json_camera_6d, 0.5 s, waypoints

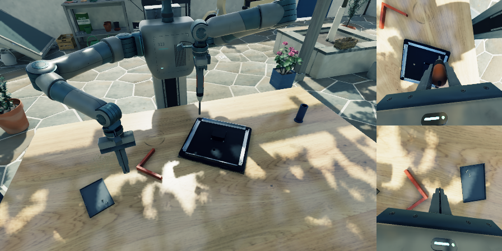R -260 184 848, 8 86 51, -94 23 -24, 2. L 54 -179 970, 3 76 65, -8 -64 76, 36. Base. Camera 743, -3 -76 -64
{"right": {"position": [-0.260, 0.184, 0.848], "rotation": [0.326, 0.456, -0.828, -0.942, 0.234, -0.242], "gripper": 0.002}, "left": {"position": [0.054, -0.179, 0.970], "rotation": [-0.996, 0.075, -0.043, -0.082, -0.643, 0.762], "gripper": 0.036}, "base": [0.000, 0.000, 0.000]}

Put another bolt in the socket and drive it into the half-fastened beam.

{"right": {"position": [-0.158, 0.140, 0.888], "rotation": [0.673, -0.036, -0.739, -0.619, 0.518, -0.590], "gripper": 0.000}, "left": {"position": [0.054, -0.169, 0.926], "rotation": [-0.942, 0.239, -0.236, -0.334, -0.595, 0.731], "gripper": 0.000}, "base": [0.000, 0.000, 0.000]}
